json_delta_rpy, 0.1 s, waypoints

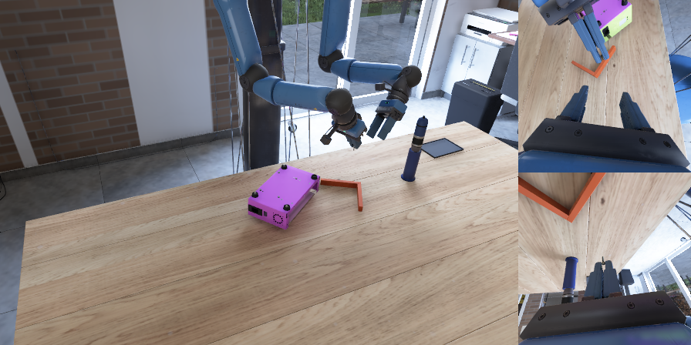R 430 106 896, -21 52 -83, -93 -37 0, 6. L 414 198 901, 26 -63 -73, -91 9 -40, 58. Base. Camera 1356 -606 1547, -77 31 -56, 37 93 0

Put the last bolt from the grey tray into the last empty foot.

{"right": {"position": {"x": 10.7, "y": -37.2, "z": -3.0}, "rotation": {"roll": 0.1, "pitch": -0.6, "yaw": -0.8}, "grip": 0.00}, "left": {"position": {"x": 10.6, "y": 16.3, "z": 17.9}, "rotation": {"roll": 15.9, "pitch": -9.8, "yaw": -16.9}}, "base": {"forward": 0.1, "left": -0.5, "turn_left": 0.0}}
